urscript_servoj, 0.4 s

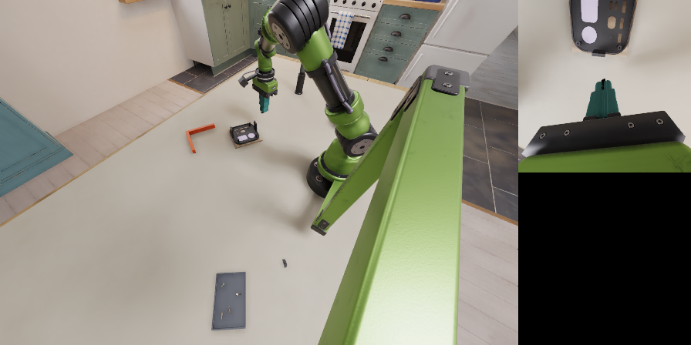R joints -37 38 -70 112 21 71 37, 362 -111 865, 0 0 -100, 95 -31 0, 2. Camera 21 439 1297, 33 -49 -81, -83 -56 0
servoj([-0.6483, 0.6585, -1.2249, 1.9528, 0.3711, 1.2473, 0.6413])
rq_move(248)

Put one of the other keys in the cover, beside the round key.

servoj([-0.7559, 0.8462, -1.2004, 1.8497, 0.5246, 1.3095, 0.9575])
rq_move(255)
